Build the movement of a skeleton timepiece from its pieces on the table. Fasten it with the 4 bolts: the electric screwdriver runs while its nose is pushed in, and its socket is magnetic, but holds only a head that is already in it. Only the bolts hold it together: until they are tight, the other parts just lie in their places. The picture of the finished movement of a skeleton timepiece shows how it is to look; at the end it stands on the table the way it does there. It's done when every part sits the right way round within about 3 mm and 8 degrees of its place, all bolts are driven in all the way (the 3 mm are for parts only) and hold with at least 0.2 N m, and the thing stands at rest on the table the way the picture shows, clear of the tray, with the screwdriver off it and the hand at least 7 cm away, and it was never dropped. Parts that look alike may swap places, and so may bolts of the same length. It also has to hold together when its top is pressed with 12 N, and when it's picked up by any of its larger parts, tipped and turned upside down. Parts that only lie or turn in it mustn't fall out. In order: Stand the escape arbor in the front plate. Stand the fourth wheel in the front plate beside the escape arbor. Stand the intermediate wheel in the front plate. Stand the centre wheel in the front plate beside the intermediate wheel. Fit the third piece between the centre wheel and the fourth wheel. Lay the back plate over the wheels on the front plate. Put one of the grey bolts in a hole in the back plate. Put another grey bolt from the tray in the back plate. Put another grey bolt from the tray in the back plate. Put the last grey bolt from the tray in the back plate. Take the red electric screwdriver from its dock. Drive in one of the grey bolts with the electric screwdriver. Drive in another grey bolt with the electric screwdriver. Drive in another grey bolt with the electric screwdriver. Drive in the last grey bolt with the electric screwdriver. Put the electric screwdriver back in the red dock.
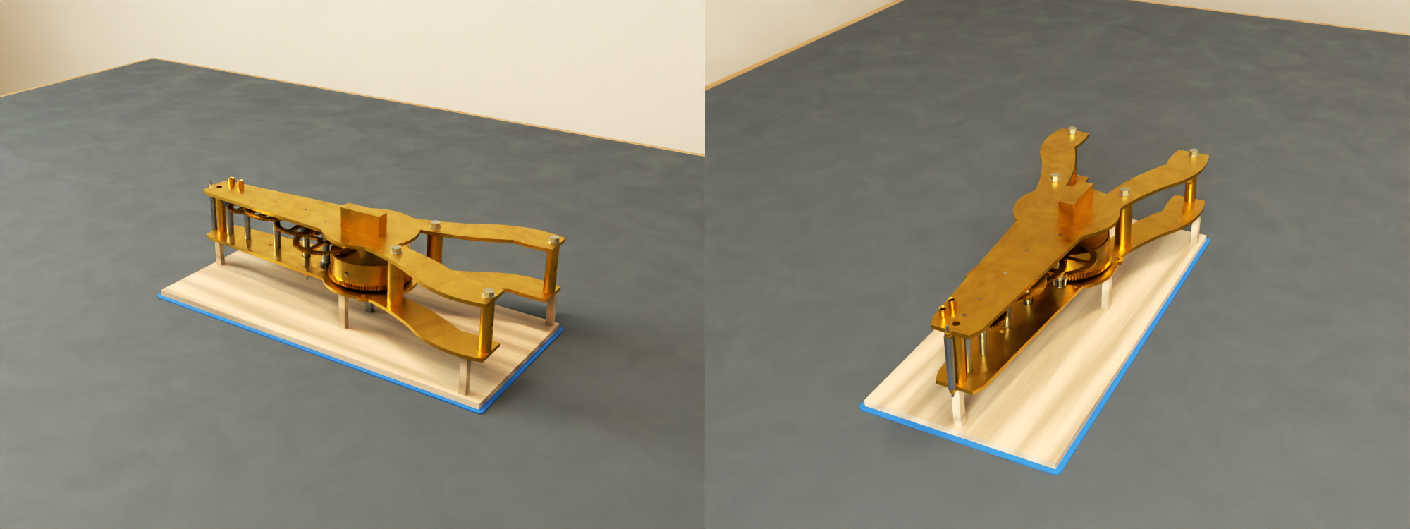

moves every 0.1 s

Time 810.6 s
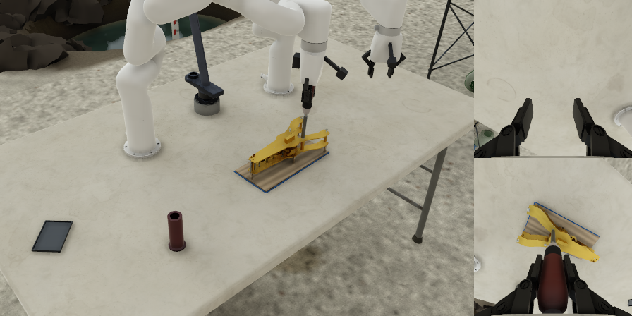C536 R557692592500600499469500405031e451618596 L630708662500600500400500497061e562619740

hold
hold
hold
hold
hold
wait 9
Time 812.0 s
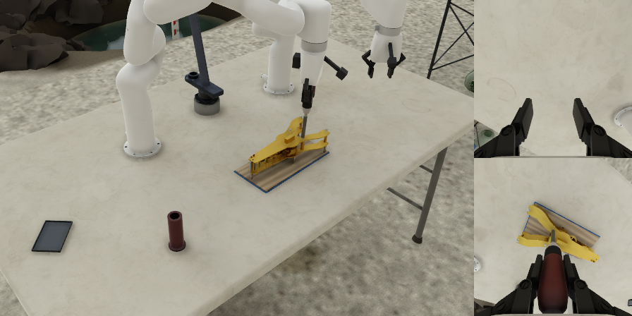C536 R557692592500600500469500405031e451618596 L630708662500600500400500497061e562619740

hold
hold
hold
hold
hold
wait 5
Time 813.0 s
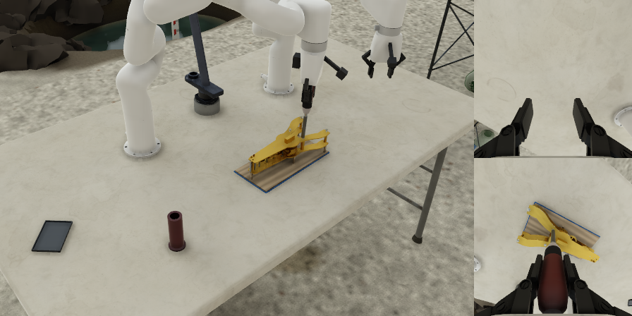C536 R557692592500600499469500405031e451618596 L630708662500600500400500497061e562619740

hold
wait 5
L496501501
L490502502500499500500
R500500500 L480503504500498500500
L469504505500497500500e490509523
